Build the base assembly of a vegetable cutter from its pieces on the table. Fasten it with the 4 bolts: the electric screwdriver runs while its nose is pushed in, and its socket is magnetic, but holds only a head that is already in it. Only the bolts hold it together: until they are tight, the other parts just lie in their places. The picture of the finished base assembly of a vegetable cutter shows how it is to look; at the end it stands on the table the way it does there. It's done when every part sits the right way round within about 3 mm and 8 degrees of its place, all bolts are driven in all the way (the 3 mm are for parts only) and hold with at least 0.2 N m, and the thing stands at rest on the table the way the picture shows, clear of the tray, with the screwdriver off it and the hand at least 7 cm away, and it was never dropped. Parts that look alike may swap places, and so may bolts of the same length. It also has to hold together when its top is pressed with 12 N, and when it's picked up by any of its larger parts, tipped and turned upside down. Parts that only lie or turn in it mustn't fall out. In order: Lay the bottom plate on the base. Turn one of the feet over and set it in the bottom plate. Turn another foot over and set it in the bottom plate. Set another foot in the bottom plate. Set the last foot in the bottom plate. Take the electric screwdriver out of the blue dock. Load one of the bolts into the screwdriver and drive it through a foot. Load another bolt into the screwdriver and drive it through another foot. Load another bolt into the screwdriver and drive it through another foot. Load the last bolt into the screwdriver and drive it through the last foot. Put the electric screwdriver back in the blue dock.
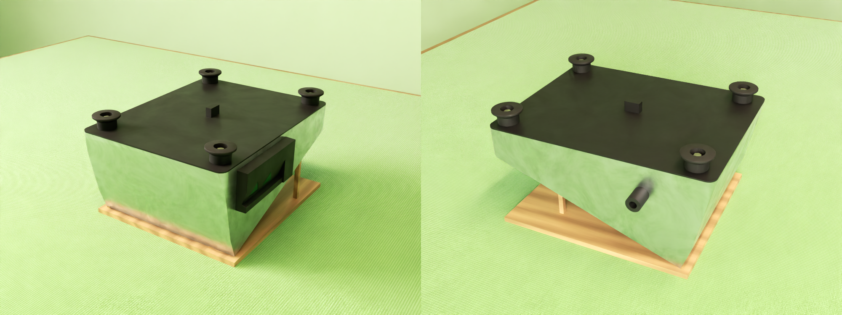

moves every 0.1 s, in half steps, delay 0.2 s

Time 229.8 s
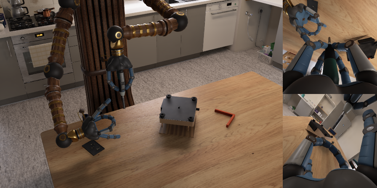C531 R454722560590489541542503409000t500492663i628500671m500508663r372500671e369673615 L469681576504599488478512597025t500522678i523499678m500477678r478499678e548617646

R464492503508500533500 L508488508514500504500t501479487
R467494506507502535500 L505492505510500503500t501479487
R467496506505504535500 L503494505t501479488
R466500503505506535500 Lt501479488
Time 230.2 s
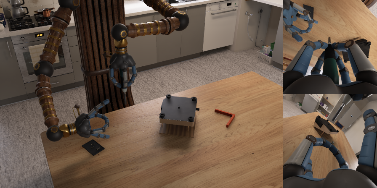C531 R446722559591508542540517410000t500492663i629500670m500508663r371500670e354671619 L471678579500600499478501598025t500522678i523499678m500477678r478499678e550616647

R466502503505508535500 Lt501479487
R466504503505508535500e450466501 Lt501479487
R465506505505508535500 Lt501479487
R465506505505510535500 L501496502t501479488
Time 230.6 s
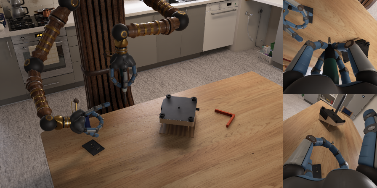C531 R439724559588530538529530409000t500492663i629500670m500508663r371500671e339667623 L471678579500600500478500597025t500522678i523499678m500477678r478499678e550616647

R469506506505510535500 Lt501479488
R471504507505510535500 Lt501479487
R473506507505510535500e470452481 Lt501479487
R474508505503510534500 Lt501479487
